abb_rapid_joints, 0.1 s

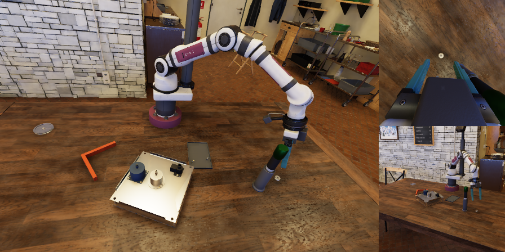R joints -45 52 66 -15 56 -15, 408 409 875, 18 18 -97, 71 -71 0, 62. Camera 755 -66 1329, -75 20 -62, 17 98 11
MoveAbsJ [-45.1,51.8,65.6,-15.4,55.9,-14.6], vmax, fine, tool0;
g_MoveTo 62.0;

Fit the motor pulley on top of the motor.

MoveAbsJ [-45.0,54.0,65.9,-14.4,52.8,-13.8], vmax, fine, tool0;
